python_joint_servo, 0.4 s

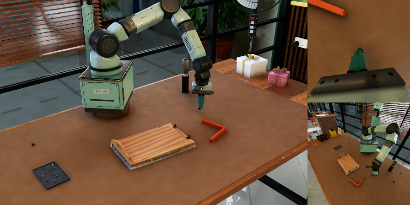R joints -37 65 -40 104 -112 -39 48, 466 35 42, 0 0 -100, -100 5 0, 0. Camera 485 -1601 875, -14 88 -45, 99 15 -2
arm.servo_j([-0.652, 1.135, -0.695, 1.819, -1.954, -0.677, 0.840])
arm.gripper.move(0.000)

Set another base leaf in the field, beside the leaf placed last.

arm.servo_j([-0.549, 1.050, -0.618, 1.961, -1.934, -0.566, 0.375])
